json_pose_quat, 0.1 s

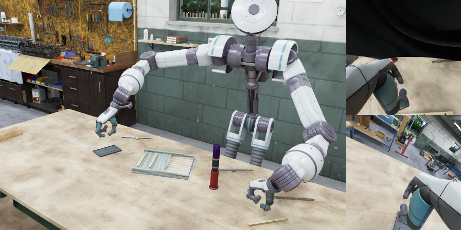R 704 -556 903, 0 0 -100, 94 -34 0, 7, tips 24 39 133, 27 78 135, 9 54 93. L 681 340 807, -4 -6 -100, 39 92 -7, 7, tips 24 -39 133, 26 -78 135, 9 -54 93. Base. Camera 1833 665 1608, -78 -53 -33, -57 82 3
{"right": {"position": [0.704, -0.556, 0.903], "rotation": [0.000, -0.819, -0.574, 0.000], "gripper": 0.007, "thumb": [0.024, 0.039, 0.133], "index": [0.027, 0.078, 0.135], "middle": [0.009, 0.054, 0.093]}, "left": {"position": [0.681, 0.340, 0.807], "rotation": [0.013, -0.201, -0.979, 0.031], "gripper": 0.007, "thumb": [0.024, -0.039, 0.133], "index": [0.026, -0.078, 0.135], "middle": [0.009, -0.054, 0.093]}, "base": [0.000, 0.000, 0.000]}

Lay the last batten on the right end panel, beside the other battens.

{"left": {"position": [0.682, 0.345, 0.806], "rotation": [0.006, -0.089, -0.995, 0.034]}}
